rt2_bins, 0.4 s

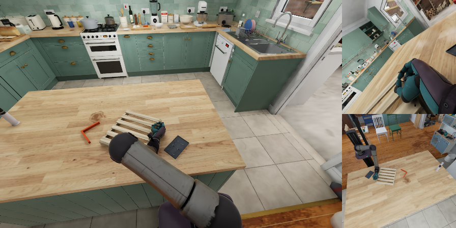R 652 168 51, 94 31 -12, 32 -95 3, 0, tips 18 38 106, 19 53 107, 7 44 69, -10 41 62, -22 39 56. Base. Camera 23 145 767, 70 -9 -71, -13 -99 0

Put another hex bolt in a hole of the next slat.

0 125 126 127 128 128 128 255 128 128 128 128 128 128 128 128 128 128 128 128 128 128 128 128 128 128
